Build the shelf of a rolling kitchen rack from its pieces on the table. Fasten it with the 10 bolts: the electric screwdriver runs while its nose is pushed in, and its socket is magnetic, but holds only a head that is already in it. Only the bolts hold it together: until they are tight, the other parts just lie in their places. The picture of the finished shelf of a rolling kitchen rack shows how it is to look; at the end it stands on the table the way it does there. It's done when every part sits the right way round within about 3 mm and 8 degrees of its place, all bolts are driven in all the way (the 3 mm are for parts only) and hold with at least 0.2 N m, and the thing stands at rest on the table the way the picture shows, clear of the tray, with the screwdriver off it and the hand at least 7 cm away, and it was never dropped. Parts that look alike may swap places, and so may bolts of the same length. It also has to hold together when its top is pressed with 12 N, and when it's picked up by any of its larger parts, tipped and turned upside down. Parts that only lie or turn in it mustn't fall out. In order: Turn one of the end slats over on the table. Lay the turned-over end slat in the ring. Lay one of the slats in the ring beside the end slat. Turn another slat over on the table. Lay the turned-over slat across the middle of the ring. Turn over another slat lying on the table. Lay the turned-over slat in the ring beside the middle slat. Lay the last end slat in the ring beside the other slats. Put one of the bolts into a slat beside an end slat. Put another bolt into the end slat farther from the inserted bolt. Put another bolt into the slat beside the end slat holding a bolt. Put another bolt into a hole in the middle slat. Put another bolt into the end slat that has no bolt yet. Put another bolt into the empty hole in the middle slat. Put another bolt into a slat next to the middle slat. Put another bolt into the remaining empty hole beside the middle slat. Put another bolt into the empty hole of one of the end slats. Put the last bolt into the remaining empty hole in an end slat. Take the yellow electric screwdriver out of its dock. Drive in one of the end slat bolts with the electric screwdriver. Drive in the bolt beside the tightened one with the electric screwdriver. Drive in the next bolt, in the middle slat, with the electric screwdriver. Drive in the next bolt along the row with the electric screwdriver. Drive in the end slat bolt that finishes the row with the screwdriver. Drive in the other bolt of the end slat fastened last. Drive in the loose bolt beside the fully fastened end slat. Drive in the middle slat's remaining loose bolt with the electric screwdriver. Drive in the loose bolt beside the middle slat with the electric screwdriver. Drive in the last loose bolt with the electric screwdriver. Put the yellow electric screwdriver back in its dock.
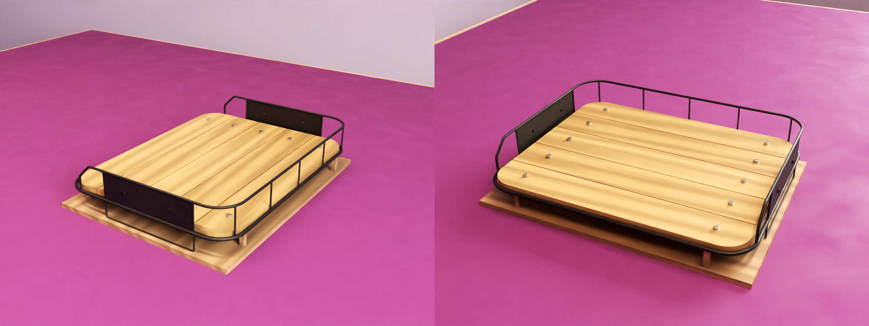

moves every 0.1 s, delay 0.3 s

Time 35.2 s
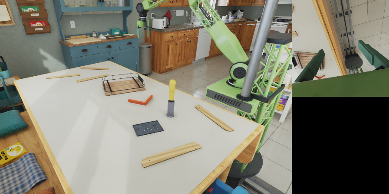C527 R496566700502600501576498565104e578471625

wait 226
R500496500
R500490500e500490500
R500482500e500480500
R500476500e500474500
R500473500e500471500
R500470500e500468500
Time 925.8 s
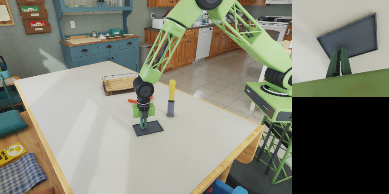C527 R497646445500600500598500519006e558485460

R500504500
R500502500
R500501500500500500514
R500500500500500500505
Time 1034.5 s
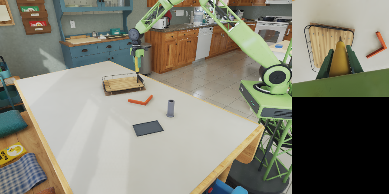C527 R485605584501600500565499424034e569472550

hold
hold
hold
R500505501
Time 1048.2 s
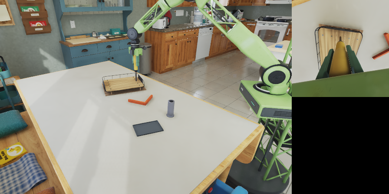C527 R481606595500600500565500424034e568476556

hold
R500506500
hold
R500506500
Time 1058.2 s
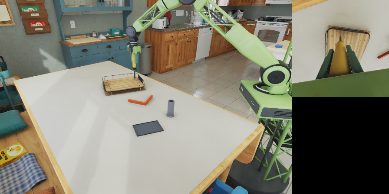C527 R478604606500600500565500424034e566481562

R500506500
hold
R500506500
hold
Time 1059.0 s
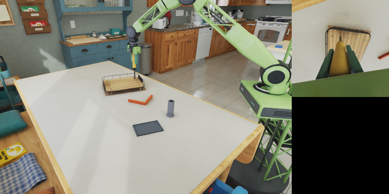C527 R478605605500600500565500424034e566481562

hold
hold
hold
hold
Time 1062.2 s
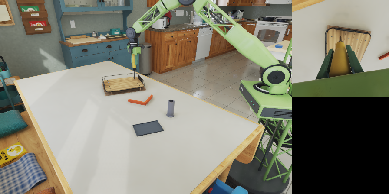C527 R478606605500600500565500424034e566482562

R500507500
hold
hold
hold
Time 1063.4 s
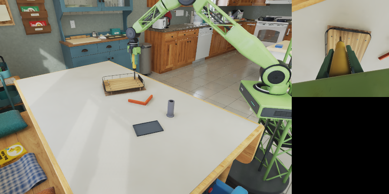C527 R478606606499600500565500424034e566482563

hold
R500507500
hold
hold
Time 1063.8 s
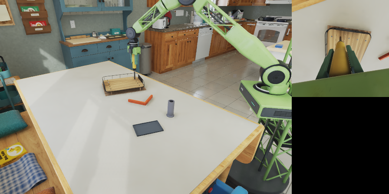C527 R478606606499600500565500424034e566482563

hold
hold
hold
hold
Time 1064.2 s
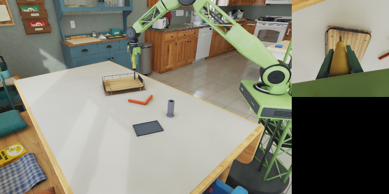C527 R478606606500600500565500424034e566482562

hold
hold
hold
hold
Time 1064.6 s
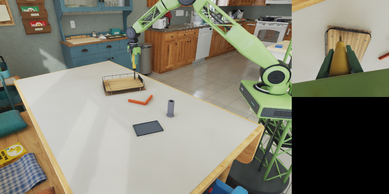C527 R478606605500600500565500424034e566482562

hold
hold
hold
hold
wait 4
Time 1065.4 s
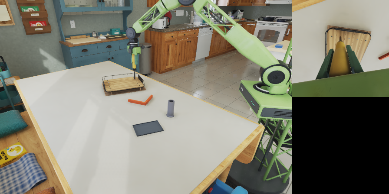C527 R478606605500600500565500424034e566482562

hold
hold
hold
hold
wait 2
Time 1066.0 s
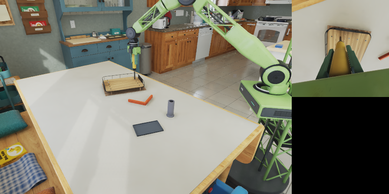C527 R478606606500600500565500424034e566482563

hold
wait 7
R501505500
R501502500
R501497500
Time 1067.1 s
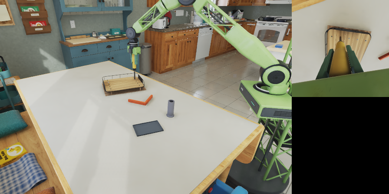C527 R478606605500600500565500424034e566482562

R500494501
R500492501
R499488504
R496489512
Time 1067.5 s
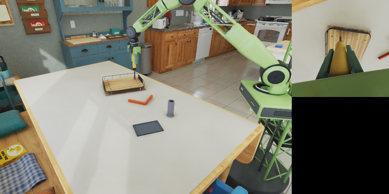C527 R478605605499600500565500424034e566481562

R493495519
R492499522
R493501519
R496502512
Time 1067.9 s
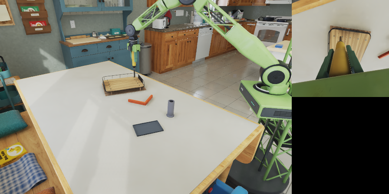C527 R477601609500600500565500424034e567481563

R499502505
R500500502
hold
R500500500
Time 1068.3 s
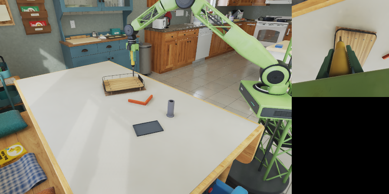C527 R474602616500600500565500424034e565486568

hold
hold
hold
hold
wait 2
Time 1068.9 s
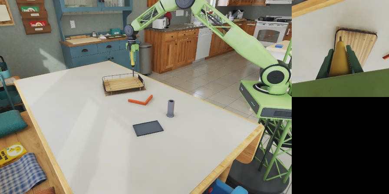C527 R474602616500600500565500424034e565486568

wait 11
R500500500
R500502500
R500505500
R500505500
R500504500
R500504500
R500505500
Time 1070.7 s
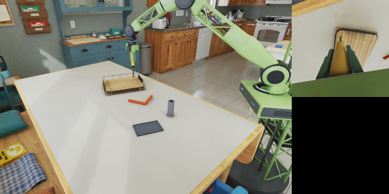C527 R474604616500600500565500424034e564487568

R500505500
R500505500
R500505500
R500505500
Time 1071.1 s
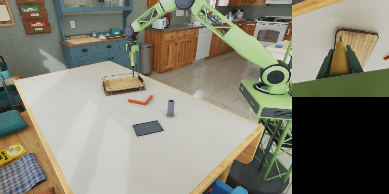C527 R474604616500600500565500424034e564487568

R500506499
hold
R500506500
R500506500
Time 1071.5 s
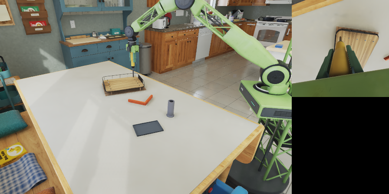C527 R474605616500600500565500424034e564487568

R500507500
hold
hold
R500506500
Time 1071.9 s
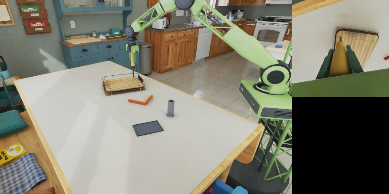C527 R474605616500600500565500424034e564488568

hold
hold
hold
R500506499
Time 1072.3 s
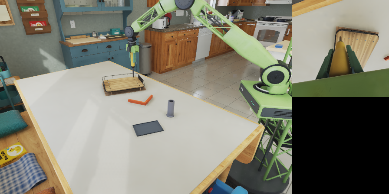C527 R474605616500600500565500424034e564488568

R500507500
hold
hold
hold
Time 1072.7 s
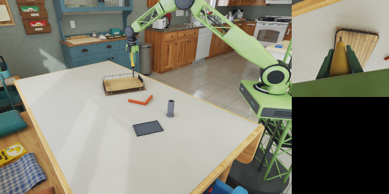C527 R474605616500600501565501424034e564488568

hold
R500507499
hold
hold
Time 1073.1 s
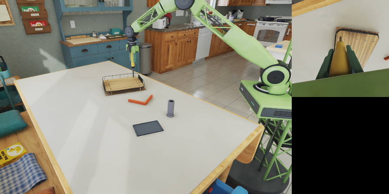C527 R474605616500600500565500424034e564488568

R500507500
hold
hold
hold
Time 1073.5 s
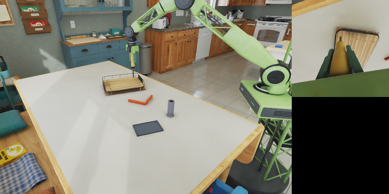C527 R474605616500600501565501424034e564488568

hold
hold
hold
R500507500
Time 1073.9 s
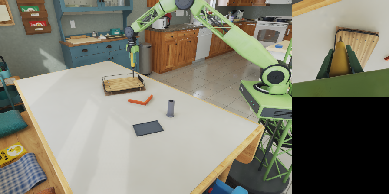C527 R474606616500600500565500424034e564488568

hold
hold
hold
hold
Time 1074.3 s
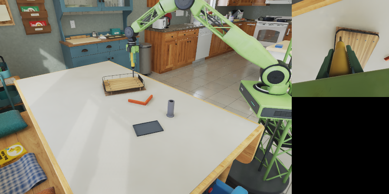C527 R474606616500600500565500424034e564488568

hold
R500507499
hold
hold
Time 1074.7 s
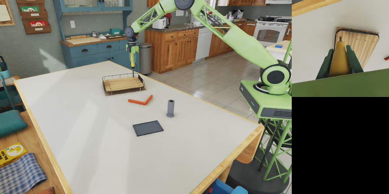C527 R474606616500600500565500424034e564488568

R500507500
hold
hold
hold
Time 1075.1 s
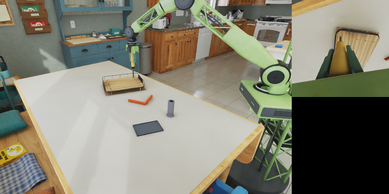C527 R474606616500600501565500424034e564488568

hold
R500507500
hold
hold
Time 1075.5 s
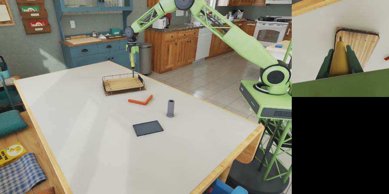C527 R474606616500600500565500424034e564488568

R500508499
hold
R500507500
hold
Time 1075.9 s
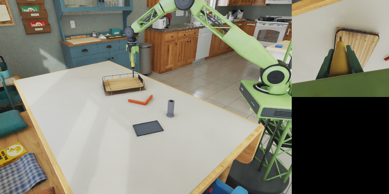C527 R474606616500600501565500424034e564488568

hold
hold
hold
hold
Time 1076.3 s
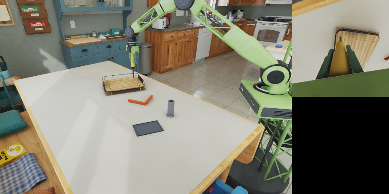C527 R474606616500600500565500424034e564488569

R500508499
hold
hold
hold
hold
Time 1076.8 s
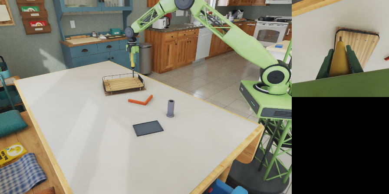C527 R474606616500600501565500424034e564488568

hold
hold
hold
hold
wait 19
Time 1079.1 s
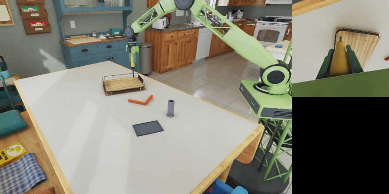C527 R474606616500600501565501424034e564488568

hold
hold
hold
hold
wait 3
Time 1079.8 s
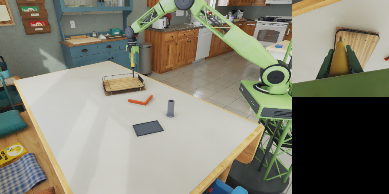C527 R474606616500600501565501424034e564488568

hold
hold
hold
hold
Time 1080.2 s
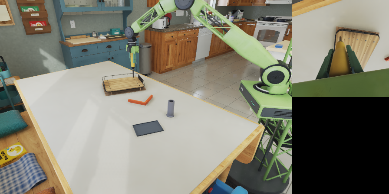C527 R474606616500600501565501424034e564488568

hold
hold
hold
hold
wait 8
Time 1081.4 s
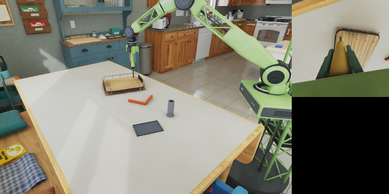C527 R474606616500600501565501424034e564488568

hold
hold
hold
hold
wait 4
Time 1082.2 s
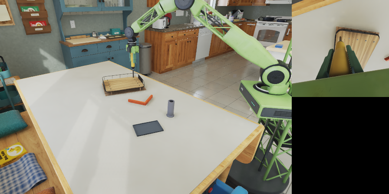C527 R474606616500600501565500424034e564488568

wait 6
R500507500
R501505500
R501502500
R500497499
R500494499
R500492500
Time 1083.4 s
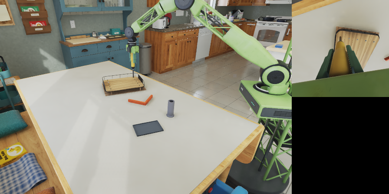C527 R474606616500600500565500424034e564488568

R500488500
R500489500
R500492500
R500489500
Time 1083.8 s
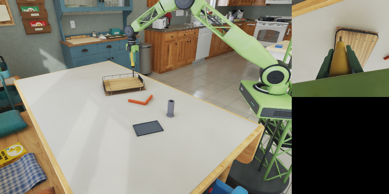C527 R474602616500600500565500424034e565487568

R500482499
R501473499
R501468499
R501473500
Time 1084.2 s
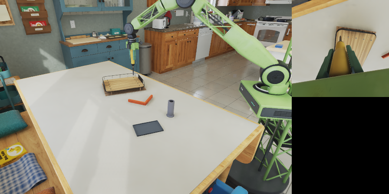C527 R474598616500600500565500424034e566484567

R500483500
hold
R500496500
hold
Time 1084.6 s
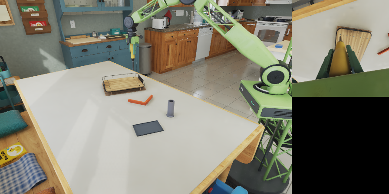C527 R475587616500600500565500424034e568481566

hold
hold
hold
hold
hold
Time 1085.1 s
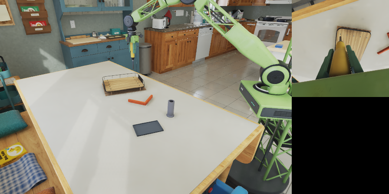C527 R475586616500600500565500424034e569480566

B502498502
B509492507
R500500500 B520483515
B531474524
B538467530
B542461534
B543458535
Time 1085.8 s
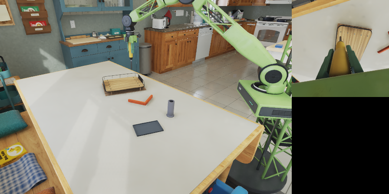C527 R469586615500600500567500425034e564480567

B541458535
B536462532
B529468526
B520476519
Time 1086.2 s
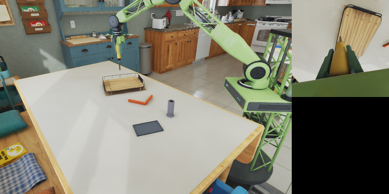C527 R440586609500600500575500433034e538480572

B511486511
hold
hold
hold
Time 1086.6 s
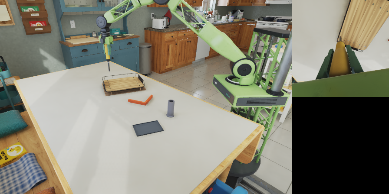C527 R424586605500600500579500439034e527480574

hold
hold
hold
hold
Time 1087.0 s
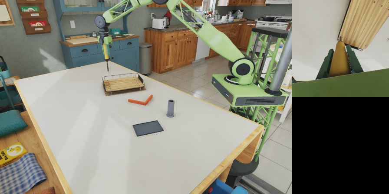C527 R423586604500600500579500439034e526480574

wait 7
R501502497500499500500
R501506492500498500500
R501512487500497500500
R502517484500497500500
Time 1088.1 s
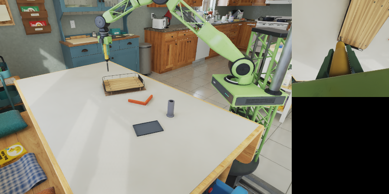C527 R423586604500600500579500439034e526480575

R502520487500498500500
R500520494500499500500
R500517498
R500512499
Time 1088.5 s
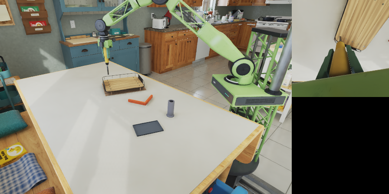C527 R424593598500600500582500443034e525480572

R501505499
R500502500
hold
hold
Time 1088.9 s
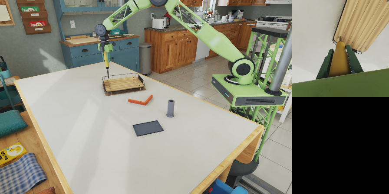C527 R424600597500600500582500443034e523483572

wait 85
R497499501
R494500503
R493503504
R494503503
